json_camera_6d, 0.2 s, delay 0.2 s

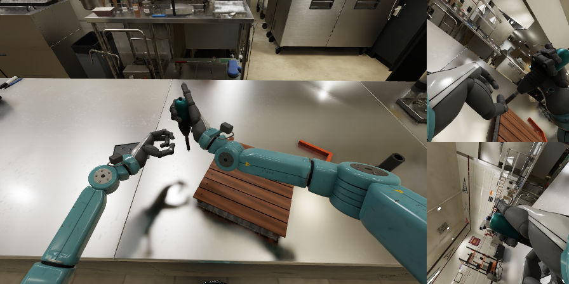R -135 -94 480, -92 -24 -31, -6 -71 70, 0, tips 66 97 78, 20 30 83, 5 25 68. L -120 -1 581, 98 -9 20, 20 72 -67, 8, tips 18 -30 106, 18 -63 107, 7 -43 74. Base. Head 0 48. Camera 591, 0 -67 -74
{"right": {"position": [-0.135, -0.094, 0.480], "rotation": [0.389, -0.666, -0.636, -0.059, -0.707, 0.704], "gripper": 0.000, "thumb": [0.066, 0.097, 0.078], "index": [0.020, 0.030, 0.083], "middle": [0.005, 0.025, 0.068]}, "left": {"position": [-0.120, -0.001, 0.581], "rotation": [0.080, -0.691, -0.719, 0.204, 0.717, -0.667], "gripper": 0.008, "thumb": [0.018, -0.030, 0.106], "index": [0.018, -0.063, 0.107], "middle": [0.007, -0.043, 0.074]}, "base": [0.000, 0.000, 0.000], "head": [-0.001, 0.839]}

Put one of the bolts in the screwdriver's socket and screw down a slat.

{"right": {"position": [-0.062, -0.115, 0.528], "rotation": [0.387, -0.686, -0.617, -0.109, -0.698, 0.708], "gripper": 0.000, "thumb": [0.065, 0.096, 0.080], "index": [0.021, 0.031, 0.072], "middle": [0.005, 0.029, 0.060]}, "left": {"position": [-0.058, -0.018, 0.629], "rotation": [0.254, -0.708, -0.659, 0.282, 0.706, -0.650], "gripper": 0.008, "thumb": [0.018, -0.029, 0.107], "index": [0.018, -0.063, 0.107], "middle": [0.007, -0.043, 0.073]}, "base": [0.000, 0.000, 0.000], "head": [-0.001, 0.838]}
